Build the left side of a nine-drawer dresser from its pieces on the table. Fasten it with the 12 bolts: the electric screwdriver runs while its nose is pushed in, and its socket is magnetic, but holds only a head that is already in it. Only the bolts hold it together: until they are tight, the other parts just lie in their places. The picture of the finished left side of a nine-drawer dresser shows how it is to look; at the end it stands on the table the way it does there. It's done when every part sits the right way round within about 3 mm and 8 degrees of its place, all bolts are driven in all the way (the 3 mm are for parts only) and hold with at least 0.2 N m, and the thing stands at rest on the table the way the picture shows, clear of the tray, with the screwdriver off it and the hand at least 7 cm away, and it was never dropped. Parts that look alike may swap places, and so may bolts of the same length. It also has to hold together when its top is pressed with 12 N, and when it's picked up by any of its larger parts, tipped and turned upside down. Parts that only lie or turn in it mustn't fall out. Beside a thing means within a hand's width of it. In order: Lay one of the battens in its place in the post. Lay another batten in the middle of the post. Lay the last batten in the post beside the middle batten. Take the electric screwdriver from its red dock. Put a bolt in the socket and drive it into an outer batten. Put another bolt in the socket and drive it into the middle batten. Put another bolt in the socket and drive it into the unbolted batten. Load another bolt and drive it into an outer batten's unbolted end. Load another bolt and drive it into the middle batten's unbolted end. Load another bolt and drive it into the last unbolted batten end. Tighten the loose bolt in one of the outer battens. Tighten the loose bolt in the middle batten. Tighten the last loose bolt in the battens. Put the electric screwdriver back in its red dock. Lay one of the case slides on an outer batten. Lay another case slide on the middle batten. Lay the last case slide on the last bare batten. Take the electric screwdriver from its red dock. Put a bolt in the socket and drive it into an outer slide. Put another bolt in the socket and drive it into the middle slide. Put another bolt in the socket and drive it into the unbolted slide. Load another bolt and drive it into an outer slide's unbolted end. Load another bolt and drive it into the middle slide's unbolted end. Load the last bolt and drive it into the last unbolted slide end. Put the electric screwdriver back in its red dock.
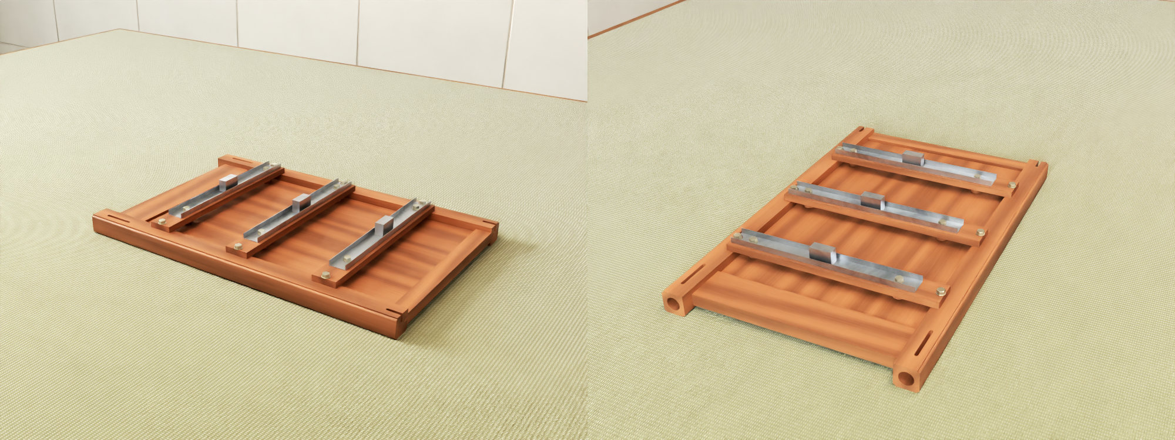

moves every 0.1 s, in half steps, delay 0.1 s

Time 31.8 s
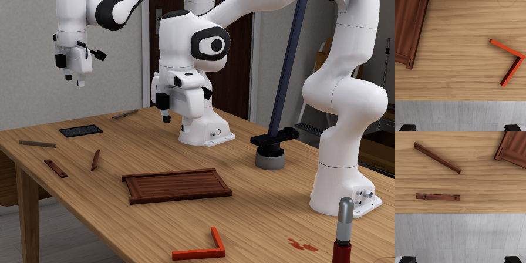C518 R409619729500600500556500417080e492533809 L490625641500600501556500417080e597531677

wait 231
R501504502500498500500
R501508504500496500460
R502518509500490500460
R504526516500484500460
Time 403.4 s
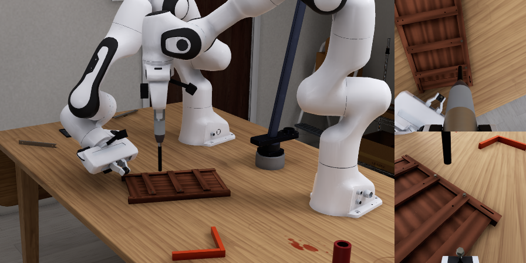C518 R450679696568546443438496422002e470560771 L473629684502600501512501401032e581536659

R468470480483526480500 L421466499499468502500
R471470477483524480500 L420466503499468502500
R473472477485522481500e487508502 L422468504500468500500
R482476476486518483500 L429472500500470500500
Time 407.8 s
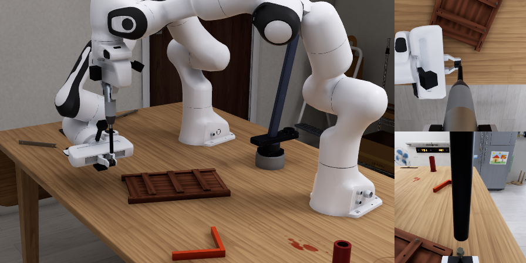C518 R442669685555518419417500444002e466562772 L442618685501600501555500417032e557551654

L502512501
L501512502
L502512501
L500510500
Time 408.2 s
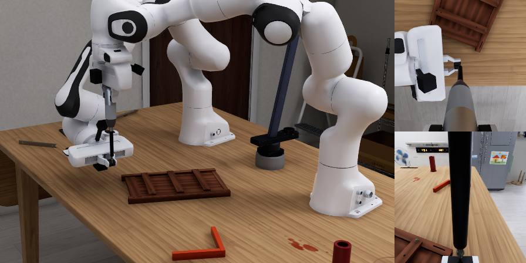C518 R442669685555518419417500444002e466562772 L442621685502600501555500417032e557551653

L500508500
L499504502
L501502502
L502500501500506500500e498504491
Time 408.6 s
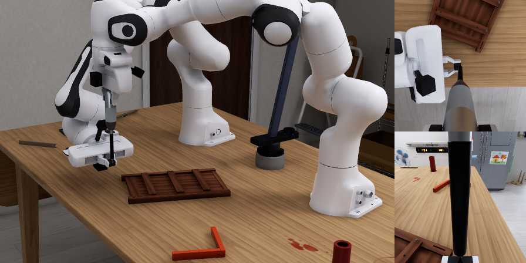C518 R442669685555518419417500444002e466562772 L442622685501600501555500417032e556551653

L500498500502522499500
L499500498502544499500
L500500500501570498500
L501500502500590500500
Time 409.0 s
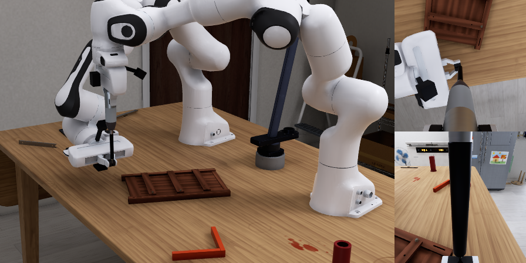C518 R443669685555518419417500444002e466562772 L442622685502600500526500403032e556553651

L501498502500600500500e494514477
L500498500502604499500
L500500500502606499500
L500500500500600500500
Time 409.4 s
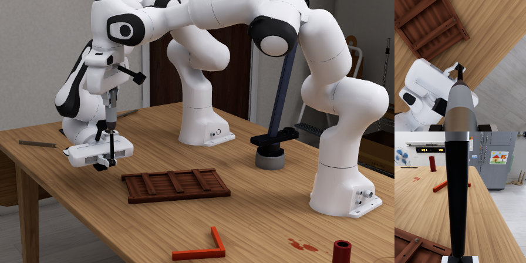C518 R442669685555518419417500444002e466562772 L442622685502600500450501414032e555556646

L500500500500582500500e496514480
L500500500500558500500
L501500498500528500500
R500498500 L499500502500506500500
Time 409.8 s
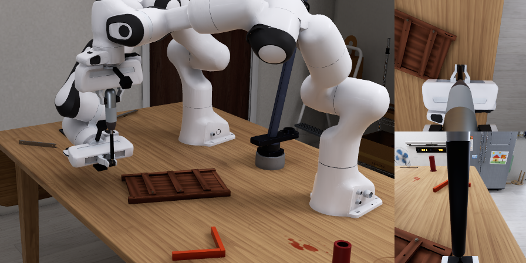C518 R442669685555518419417500444002e466562772 L442622685501600499417500445032e554558643

L500500500
hold
hold
hold
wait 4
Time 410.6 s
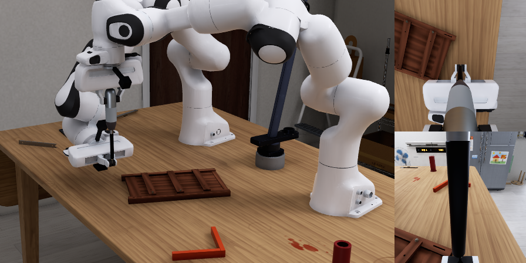C518 R442669685555518419417500444002e466562772 L442622685501600499417500444032e554558643

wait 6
R500498500498502499500
L500498500500492500500
R500498500500500500500 L500498500500474500500
L500500500500450500500
R500500500 L500500500500426500500
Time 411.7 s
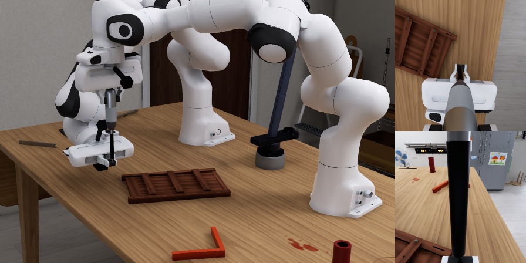C518 R443669685555517418417500444002e466562773 L442622685501600500426501433032e554557644

L500500500500408500500e503488518
L500500500500398500500
L500500500500394500500
L500498500498394499500e504488522
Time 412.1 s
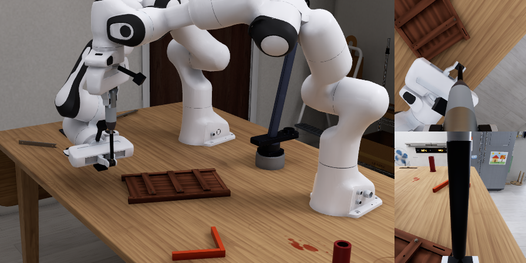C518 R443669685555517418417500444002e466562772 L442622685501600501488501401032e556553649

L500498500499404498500
L500500500501422498500
L500500500500448500500
L500500500500478500500
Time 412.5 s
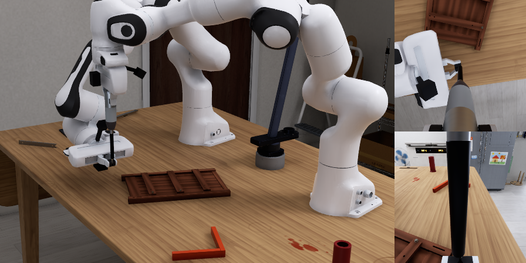C518 R443669685555517418417500444002e466562772 L442622685502600502552500414032e556552652

hold
hold
L500500500500500500500
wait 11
L500498500
L500496500
L500492500
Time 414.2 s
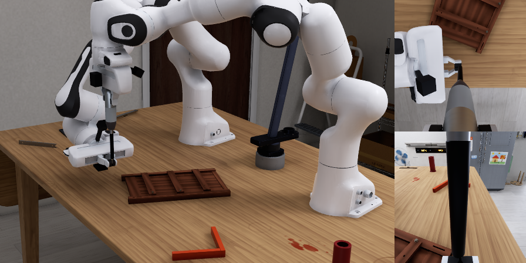C518 R443669685555517418417500444002e466562772 L442622685502600501556500417032e556552653

L500486500
L500480500
L500478500
L500482500
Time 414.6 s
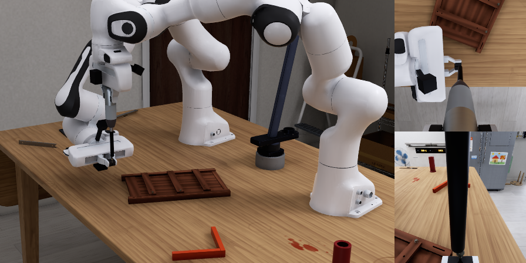C518 R442669685555517418417500444002e466562773 L442619685502600501556500417032e557551653

L500488500
L500492500
hold
hold
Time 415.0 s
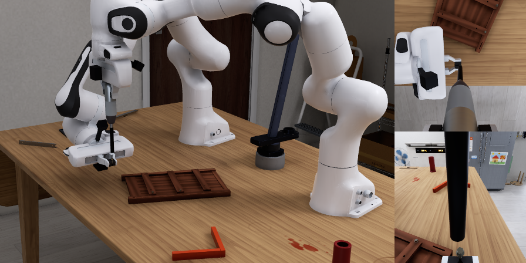C518 R443669685555517418417500444002e466562772 L442617685502600501556500417032e557551653

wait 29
L500500500
L500502500
L500508500
L498512499
L498516499
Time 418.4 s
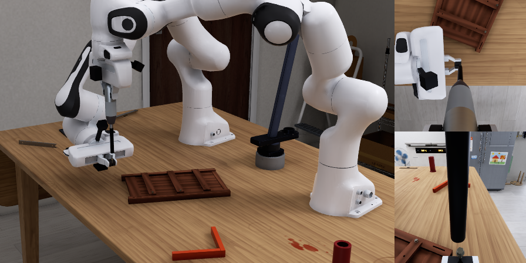C518 R443669685555517418417500444002e466562772 L442618685502600501556500417032e557551653

L500514500
L502510501
L500506500
L498504499
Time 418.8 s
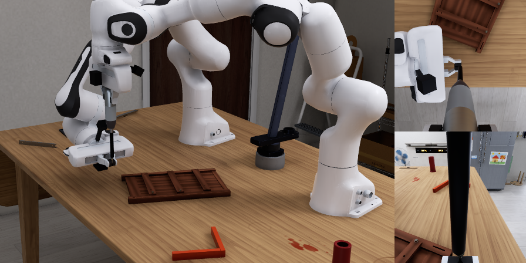C518 R443669685555517418417500444002e466562772 L442621685502600501556500417032e556551653

L500504500
L500502500499508502500
L501502498500524500500
L501500498500548500500e496510484
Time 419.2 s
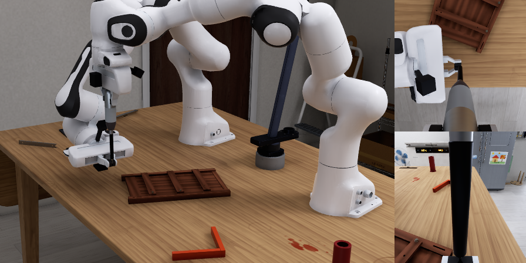C518 R442669685555517418417500444002e466562772 L442622685502600501552500414032e556552652

L501500498500572500500
L500500500500590500500
L500498500500602500500
L500498500500606500500e495516475
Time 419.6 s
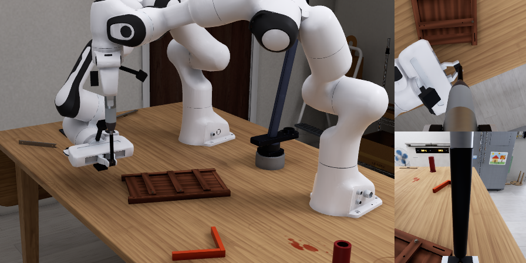C518 R443669685555517418417500444001e466562773 L442622685502600500496500400032e555554648

L500498500500606500500
L500498500500596500500
L498498499502578501500
L498498501502552501500
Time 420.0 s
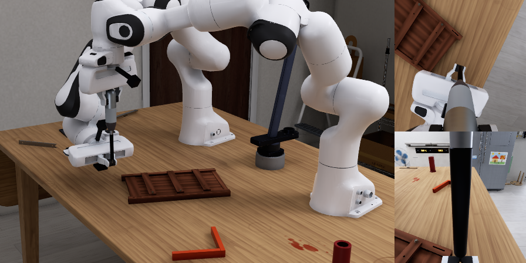C518 R442669685555517418417500444001e466562773 L442622685501600499428500430032e554557644

L499498502500524500500
hold
hold
L500498500502500501500
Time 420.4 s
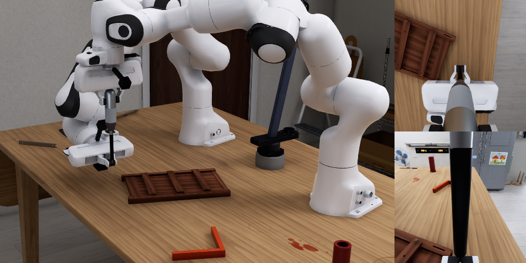C518 R442669685555517418417500444002e466562773 L442622685501600499418500443032e554558644

hold
L500496500502502501500
hold
hold
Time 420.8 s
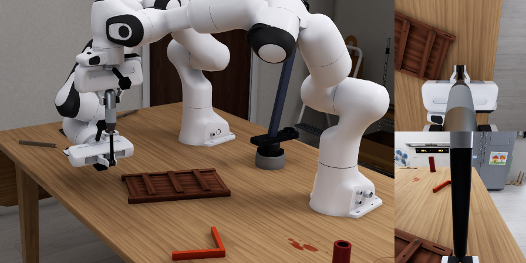C518 R442669685555517418417500444002e466562773 L442622684501600499417501444032e554558643

L499498502
hold
hold
hold
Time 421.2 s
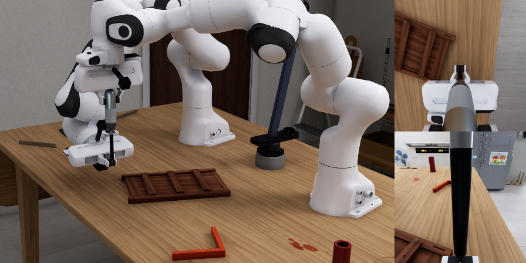C518 R442669685555517418417500444002e466562773 L442622685501600499417501444032e554558643

hold
hold
hold
R501500498500500500514
R501500498500500500513
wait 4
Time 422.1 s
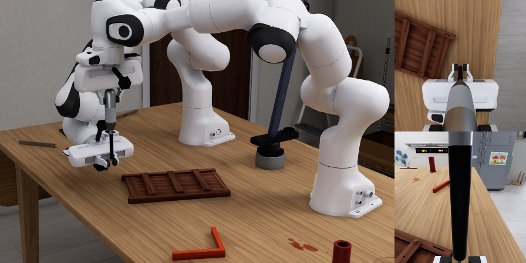C518 R443669684555517418417500444015e466562772 L442622685501600500417501444032e554558643

L500496500
L500492500e499502498
L500484500
L500478500
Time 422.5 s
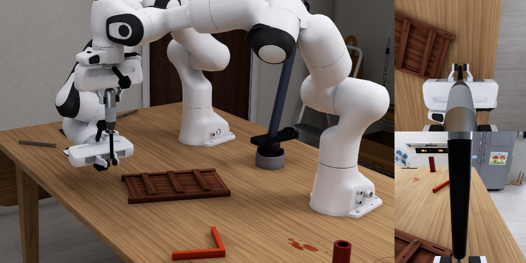C518 R443669684555517418417500444015e466562772 L442621685501600500417501444032e554558643

L500476500
L500480500
L500486500
hold
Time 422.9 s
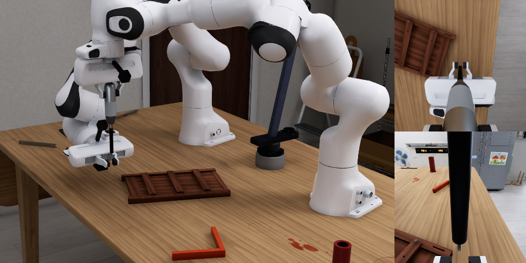C518 R443669684555517418417500444015e466562772 L442617685501600500417501444032e555557644

hold
hold
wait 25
R499500502 L504500499
R496500505 L513502500498496499500
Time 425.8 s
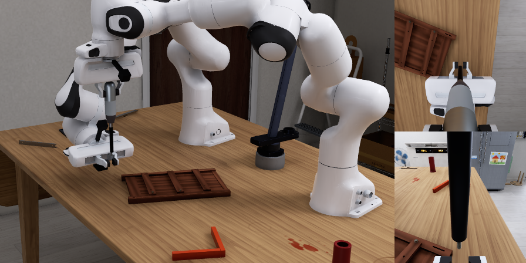C518 R443669685555517418417500444015e466562772 L442617685501600500417501444032e555557644

R492500512 L529504500498490499500
R487498521502500501500 L546508501500486500500
R481496536504500501500 L562514502502482501500e552466486
R475498555507500504500 L579520503500476500500
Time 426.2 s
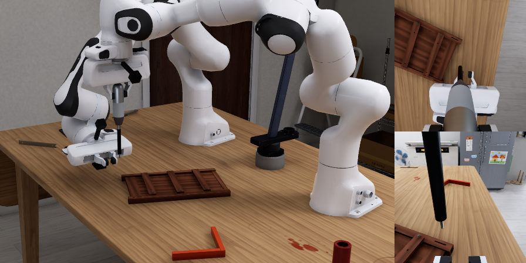C518 R440668689555519418417500444015e465561774 L452619685501600500423500436032e562551642

R471502575512500508500 L589520504500472500500
R468504586518500510500 L596516508501470498500e577456506
R467506597522500511496 L600512507501468498500
R470506602526500512500 L604510508501468498500e584470498
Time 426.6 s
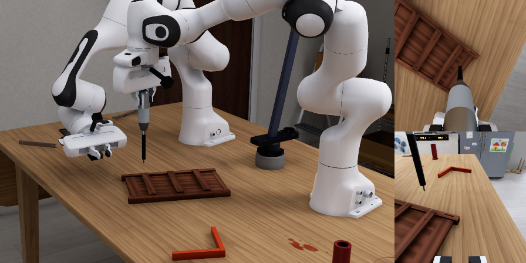C518 R433669707553532421417501445015e466555781 L471623686500600500440500420032e579541644

R469504603525500514500 L607510507501468498500
R469504603525500514500 L606510502501468498500
R469502603526502512500 L603512504501468496500
R473500605528502512500 L599520504501470496500
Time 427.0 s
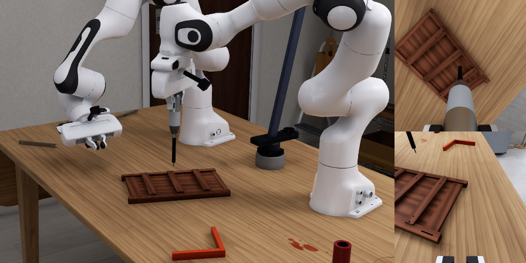C518 R427670729548550428416503446011e469548789 L494626688500600499461500408032e597540637

R472502607527500514500 L588530505501472498500
R473502605527500514500 L575540501501478498500
R473502605525502514500e521478529 L558542501501484498500
R473502605525502514500 L539538501501488498500
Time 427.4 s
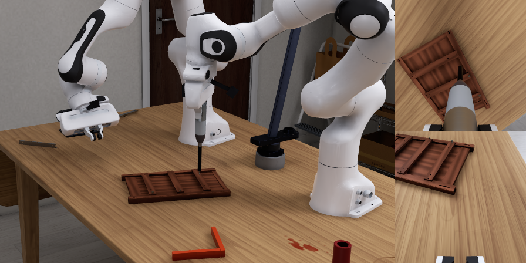C518 R421670752541567438414505448011e473542797 L510634688501600500477500403032e607542632

R471502604527502514500 L522530502500492500500
R471502604527502514500 L510520501
R471502604527502514500 L502508499
R470504606525502514500 L500502500
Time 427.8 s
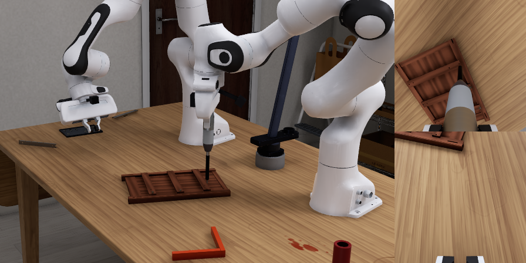C518 R415671774532581451413505451011e476539804 L513639688501600500481500402032e607542632

R467504605525502514500
R467506605527502514500
R467508603526502516500
R470512602525502516500
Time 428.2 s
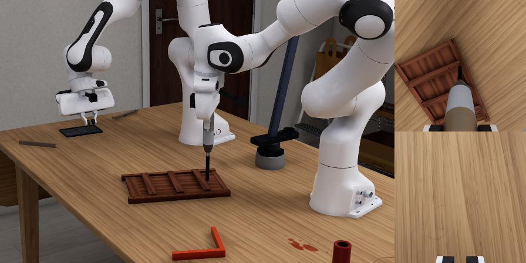C518 R408672797523591466412505453011e476537809 L513639688501600500481500402032e607542632

R470516600523504513500
R471522596523504513500
R469526595525504516500
R468528595525504516500
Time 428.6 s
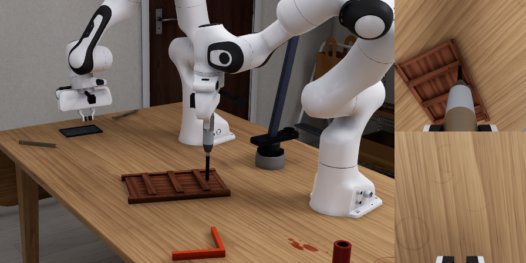C518 R402676817513597481410503456011e472539808 L513639688501600500481500402032e607542632

R468530593523502515500e459528471
R472534588521502513500
R479534577519502512500
R484532562516502509500 L500498500
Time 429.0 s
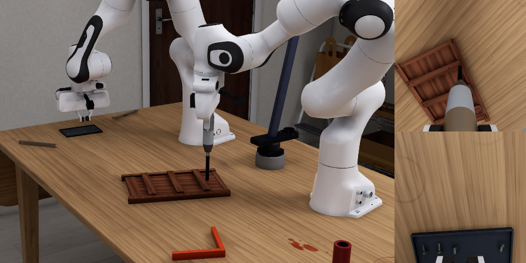C518 R397683836503600495409501458011e463546803 L513639688501600500481500402032e607542632

R487526542510502507500
R493518523
R497510510
R499504504502500501500
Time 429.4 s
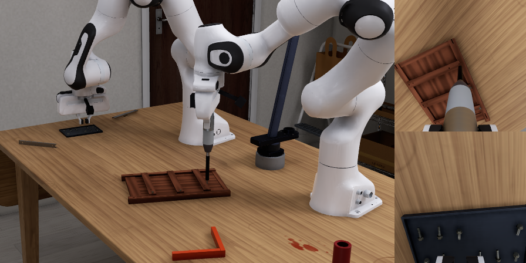C518 R395687842500600499409500459011e458549803 L513639688501600500481500402032e607542632

hold
hold
hold
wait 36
R500504500 L500500500
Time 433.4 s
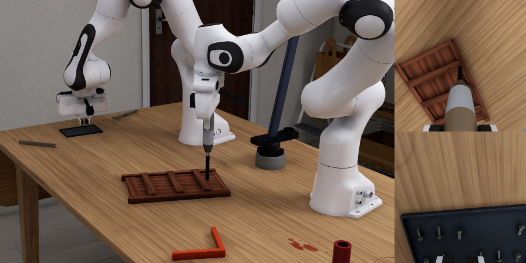C518 R395687842500600500409500459011e458549803 L513639688501600500481500402032e607542632

R500508500 L502502501
R499516502 L501506502
R499522504 L499508502
R499524504 L499510502
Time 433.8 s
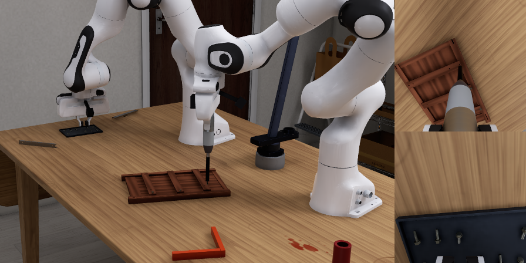C518 R395690842500600500409500459011e455552803 L513641689501600500481500402032e606541633

R499520502 L501510502
R501514502 L501510502
R499508502 L499506502
R500506500
